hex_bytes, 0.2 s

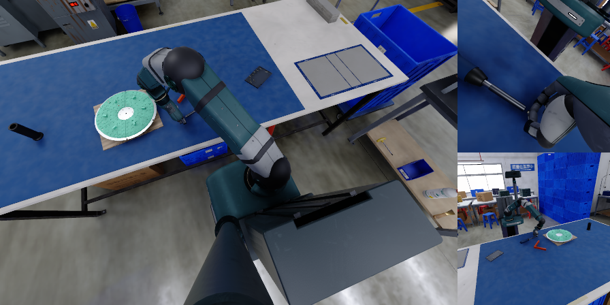R -243 683 456, 4 96 26, 53 20 -83, 0, tips 18 41 106, 19 53 108, 7 45 63. Base. Camera 686, 0 93 36, 100 0 0

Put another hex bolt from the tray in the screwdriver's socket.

8107F97FF81A7F1807FFF800800800800800800800800800800800800
